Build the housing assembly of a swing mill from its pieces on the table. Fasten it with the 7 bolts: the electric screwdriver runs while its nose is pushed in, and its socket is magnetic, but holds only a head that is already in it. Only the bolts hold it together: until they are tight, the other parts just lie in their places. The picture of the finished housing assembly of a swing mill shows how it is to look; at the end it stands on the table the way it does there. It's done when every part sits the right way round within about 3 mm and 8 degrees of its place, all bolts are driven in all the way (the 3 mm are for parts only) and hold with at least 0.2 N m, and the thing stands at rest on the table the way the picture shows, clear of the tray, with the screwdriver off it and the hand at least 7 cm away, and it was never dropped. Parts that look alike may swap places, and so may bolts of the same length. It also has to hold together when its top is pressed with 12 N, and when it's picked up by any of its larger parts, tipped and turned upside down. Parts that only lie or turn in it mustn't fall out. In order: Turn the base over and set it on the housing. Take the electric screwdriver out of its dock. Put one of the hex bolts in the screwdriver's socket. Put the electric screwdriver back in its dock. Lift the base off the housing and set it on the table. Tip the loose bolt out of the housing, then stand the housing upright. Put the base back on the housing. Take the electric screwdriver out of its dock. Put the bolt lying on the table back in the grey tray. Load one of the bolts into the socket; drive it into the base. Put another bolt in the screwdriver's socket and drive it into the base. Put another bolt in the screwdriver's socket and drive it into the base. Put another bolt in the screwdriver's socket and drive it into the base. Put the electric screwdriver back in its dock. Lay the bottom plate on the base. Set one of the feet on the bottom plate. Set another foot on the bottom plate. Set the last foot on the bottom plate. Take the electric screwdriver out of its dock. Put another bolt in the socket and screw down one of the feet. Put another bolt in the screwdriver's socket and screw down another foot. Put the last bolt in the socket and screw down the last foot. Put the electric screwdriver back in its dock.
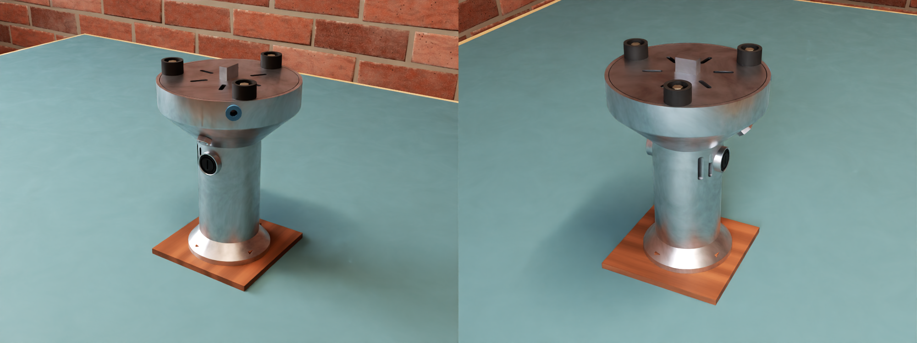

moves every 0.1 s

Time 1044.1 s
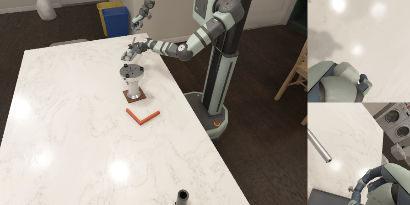C545 R471672602508600506400508501000t516536589i517547591m506538553r492536547e514556602 L444688545400493499507401491000t531449588i517469566m505473563r493477559e541651495

hold
hold
hold
hold
Lm500489481
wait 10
R500501496499503500500 L501498500501499502500
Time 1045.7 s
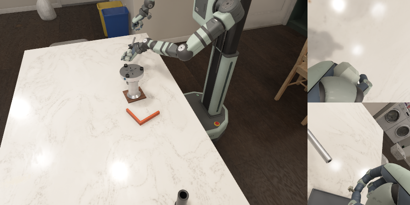C545 R471672602508600506400508501000t516536589i517547591m506538553r492536547e514556602 L444688545400493499507401491000t531449588i517469566m505473563r493477559e541651495

R499503490499505500500 L502497500502498506500
R498504485500507500500 L502496499503497509500
R497505482500509500500 L502496498504497510500
R497506482500509500500 L502496499504497510500
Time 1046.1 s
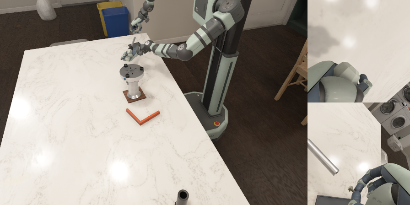C545 R470675595509600504401508513000t516536589i517547591m506538553r492536547e514558595 L445687544402479494522403487000t531449588i517469566m505473563r493477559e541652496

R497506485500507501500 L501496499503497509500
R498504489 L501497500503498507500
R499503492500501500500 L501498501502499505500
R500501496 L502498501501499503500
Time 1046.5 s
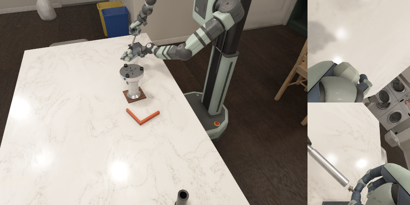C545 R468677591509600504402508518000t516536589i517547591m506538553r492536547e514562589 L445686544405469491532407485000t531449588i517469566m505473563r493477559e541653498

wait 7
Lm500489481
hold
Rt503510493
hold
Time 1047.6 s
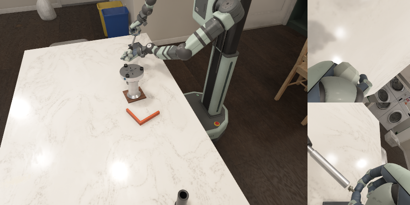C545 R468677591508600504402508518000t516536589i517547591m506538553r492536547e514562589 L445686544406469490533407485000t531449588i517469566m505473562r493477559e541653499

hold
hold
hold
hold
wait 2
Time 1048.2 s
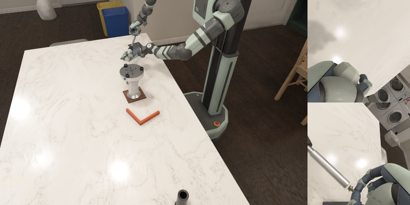C545 R468677591508600504402508518000t516536589i517547591m506538553r492536547e514562589 L445686544406469490533407485000t531449588i517469566m505473562r493477559e541653499

hold
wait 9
R501500499
R501500498
R501500498
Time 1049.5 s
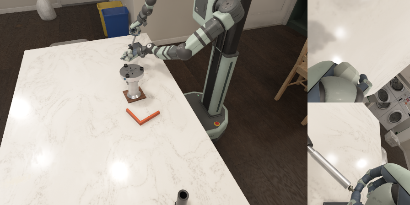C545 R468677590509600504402508518000t516536589i517547591m506538553r492536547e514562589 L445686544406469490533407485000t531449588i517469566m505473562r493477559e541653499

R501500498
R501500498
R500501499
R500501499 L501498500
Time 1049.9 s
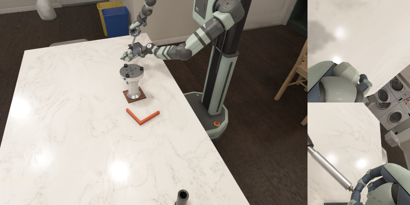C545 R468678590509600504402508518000t516536589i517547591m506538553r492536547e514562588 L445686544406468491533407485000t531449588i517469566m505473562r493477559e541653499

R500501499
R500501500500501498500
R499501500501503496500
R500500501504503499500e500505496
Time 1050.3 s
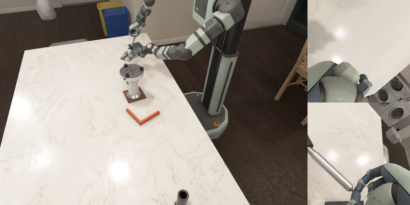C545 R467678590512599505403511521000t517536589i517547591m506538553r492536547e513563588 L445686544406468490533407485000t531449588i517469566m505473563r493477559e541653499

R502500500507503507500e501509488
R503499499508503512500e501512484 L502498499501500499500
R503498498508502512500e500513483 L502498499
R503498499506504504500e495509498
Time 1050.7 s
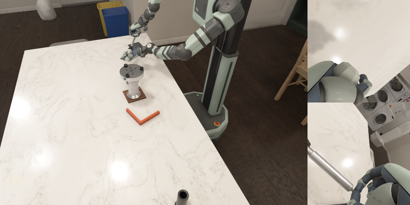C545 R468678589498599516403494525000t517536589i517547591m506538553r492536547e514567582 L445686544406469490533407485000t531449588i517469566m505473562r493477559e541653499

R502499500503506492500t502510494e489501518
R500499501499507485500
R500499501497506483500 L500498501
R501498500498502491500
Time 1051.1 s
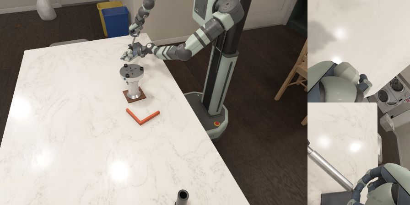C545 R468678590519597514407514533000t517536589i517547591m506538553r492536547e510566591 L445686545406469490532407485000t531449588i517469566m504473562r493477559e541653498

R502498499501498505500
R503499499502498509500
R503499499501499505500 Lm500489482
hold
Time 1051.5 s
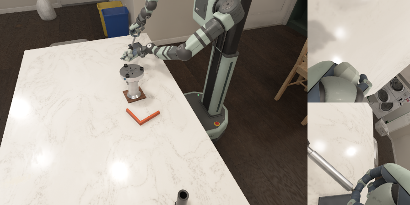C545 R468678589511598516405505531000t517536589i517547591m506538553r492536547e511566588 L445686544406469490533407485000t531449588i517469566m504473562r493477559e541653498

hold
Lr500489481
hold
hold
hold
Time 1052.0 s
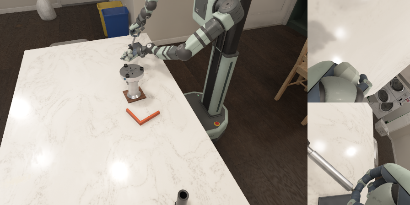C545 R468678589511598516405505531000t517536589i517547591m506538553r492536547e511566588 L445686544406469490532407485000t531449588i517469566m504473562r493477559e541653498

hold
hold
hold
hold
hold
Lr499489481
hold
Lm501489482
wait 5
R501499502499499500500
R502498505497497500500
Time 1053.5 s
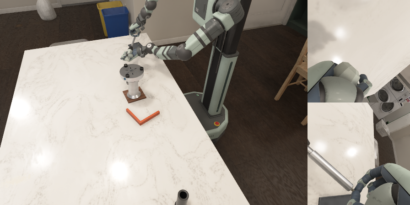C545 R468678589511598516405506531000t517536589i517547591m506538553r492536547e511566589 L445686544406469490532407485000t531449588i517469566m505473563r493477559e541653498

R502498506495495501500
R502498504493494501500
R501498501492493501500
R501499500493494501500 Lm500489481
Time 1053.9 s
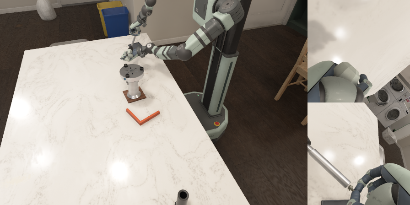C545 R468677591509599506402507520000t517536589i517547591m506538553r492536547e510563597 L445686544405469490532407485000t531449588i517469566m505473563r493477559e541653498

R502500500495496500500
Li501494477
hold
hold
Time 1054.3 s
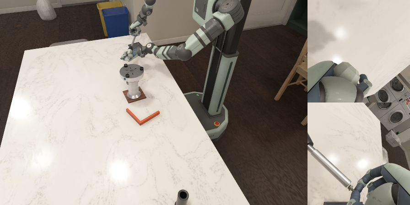C545 R468678591509600503402508518000t517536589i517547591m506538553r492536547e509563600 L445686544405469490532407485000t531449588i517469566m505473562r493477559e541653498

Lt498489494
hold
hold
Li500494477
Lt497489493
Rt501510494
Lr499489480
hold
hold
hold
hold
Li500494477
hold
Lm500489482
hold
hold
Lr499489481
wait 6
Rt500509494
hold
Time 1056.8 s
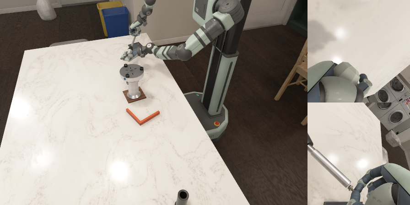C545 R468678591509600503402508518000t517536589i517547591m506538553r492536547e509563600 L445686544405469490532407485000t532449587i517469566m505473562r493477559e541653498

Lt496489494
R501499500
R500500500501496496500
R499500500501493492500 Li499494477
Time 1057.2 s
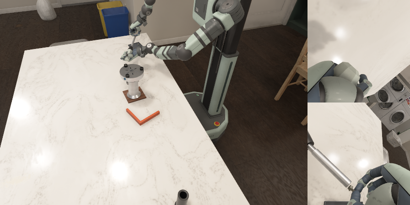C545 R468678591511599504402511515000t517536589i517547591m506538553r492536547e509563601 L445686544405469490532407485000t531449588i517469566m505473562r493477559e541653498

R499500499501495494500
R500500498
R501500498 Li500494477
R500500499
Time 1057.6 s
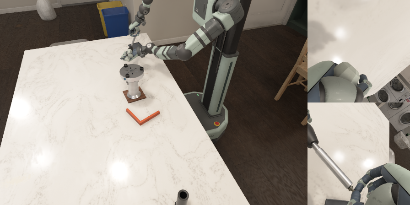C545 R468678590517598505402516511000t517536589i517547591m506538553r492536547e508563602 L445686544405469490532407485000t531449588i516469566m505473562r493477559e541653498

hold
hold
R500500500501502497500
R500501500502503496500
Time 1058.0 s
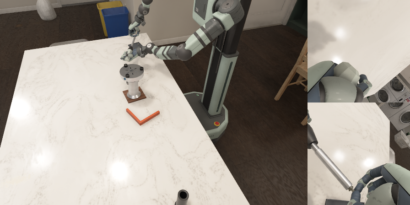C545 R467678590519598506402518512000t517536589i517547591m506538553r492536547e508563602 L445686544406469490532407485000t531449588i516469566m504473562r493477559e541653498

R501500500505503502500
R502499499507503509500
R503499498508503512500 Lt498489493i501494477
R503498499508503510500
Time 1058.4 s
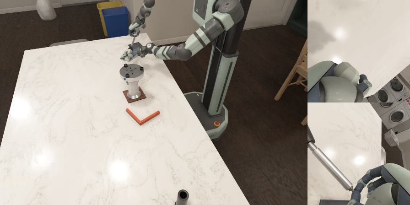C545 R467678590512599512402509518000t517536589i517547591m506538553r492536547e510565593 L445686544406469490533407486000t531449588i516469566m504473562r493477559e541653499

R502498499505504499500
R501499499501506489500
R500499500498507484500
R501499500497505485500
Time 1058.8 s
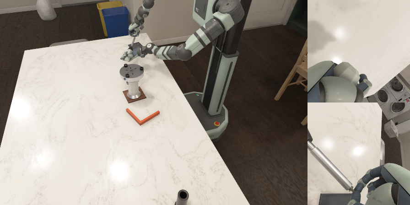C545 R468678590522596516405517527000t516536589i517547591m506538553r492536547e509565593 L445686544406469490533407485000t531449587i517469566m504473562r493477559e541653499

R502499499499501496500
R502499498502497508500 Lr499489482
R502499498502497508500
R502499499
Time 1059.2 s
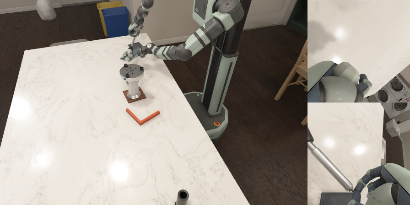C545 R468678590520597517404515525000t516536589i517547591m506538553r492536547e510565592 L445686544406468491533407485000t531449587i517469566m505473562r493477559e541653498

hold
hold
Li500494477
hold
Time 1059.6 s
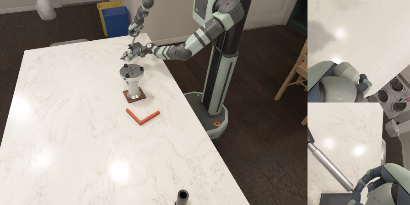C545 R467678590520597517404515525000t516536589i517547591m506538553r492536547e510565592 L445686545406469490532407485000t531449587i517469566m504473562r493477559e541653499

hold
hold
hold
hold
hold
hold
hold
Lr500489482
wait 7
Lr499489482
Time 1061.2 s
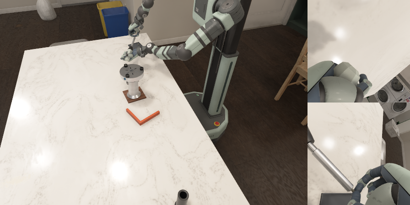C545 R468678590520597517404515525000t516536589i517547591m506538553r492536547e510565592 L445686545406469490532407485000t531449587i517469566m504473562r493477559e541653499

Rt501504498i500495498
Rt500499500i500499500
Ri500501500
hold
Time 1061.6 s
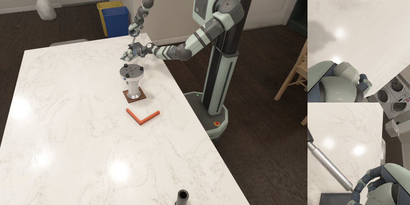C545 R468678590520597517404515525000t517535590i517547591m506538553r492536547e510565592 L445686544406469490533407485000t531449587i517469566m504473562r493477559e541653499

Rt500499500i500502500
Rt500498500i500502500
Rt500493501i500505500m500500501r500500501
Rt499491501i499505500m500499504r500499504 Lm501489481
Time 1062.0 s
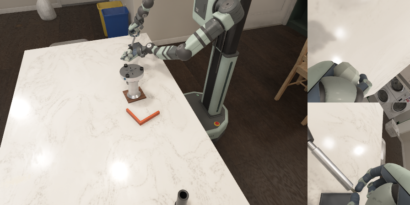C545 R468678590520597517404515525001t516531590i517551591m506538553r492536547e510565592 L445686544406469490532407485000t531449587i517469566m505473562r493477559e541653498

Rt498493501i498503501m500498506r500497505
Rm500499506r500498506
Rt499499500m500500505
Rm499500504r500500504
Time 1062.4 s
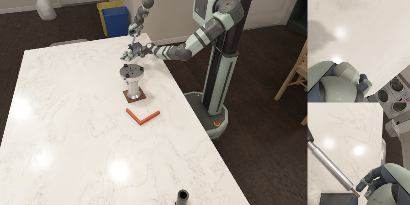C545 R468678590520597517404515525006t515526591i515553592m506537560r492534553e510565592 L445686544405469490532407485000t531449587i517469566m505473562r493477559e541653498

hold
hold
hold
Lm500489481
hold
hold
hold
hold
Lt497489494
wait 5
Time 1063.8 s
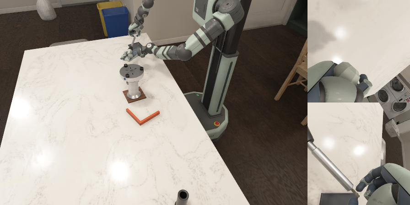C545 R468678590520597517404515525006t515526590i515553592m505536562r492534555e510565592 L445686544405469490532407485000t531449588i517469566m505473562r493477559e541653498

hold
hold
hold
hold
hold
Lm500489482
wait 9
Lr498489482
hold
hold
Lt497489493
Lr499489482
hold
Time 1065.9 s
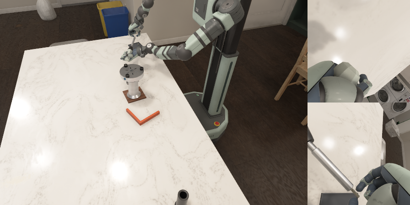C545 R468678590520597517404515525006t515526590i515553592m505536562r492534555e510565592 L445686544405469490532407485000t531449587i517469566m505473562r492477559e541653498

hold
Lr500489482
hold
R501497500 L501499496
R500492500 L499499489
R500485499 L499495481499500500500
R499480497500499501500 L500486475495501502500
